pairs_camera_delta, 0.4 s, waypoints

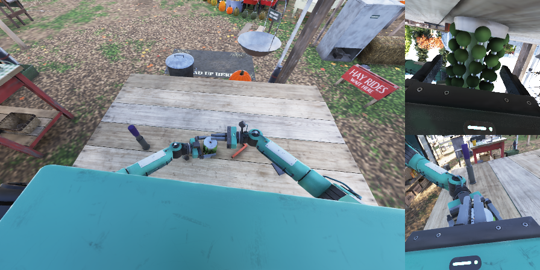R 57 10 720, -98 -2 19, 12 -83 55, 6. L 50 65 807, 96 -10 27, -23 -83 52, 110. Base. Camera 791, 0 -53 -85

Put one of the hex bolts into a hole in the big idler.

R: position x=-14 y=+9 z=+20 rotation rx=+1.6 ry=-1.6 rz=+0.7 grip=-6 | L: position x=+1 y=+0 z=+0 rotation rx=+0.1 ry=-0.1 rz=+0.1 grip=+1 | base forward=+0 left=+0 turn_left=+0.0
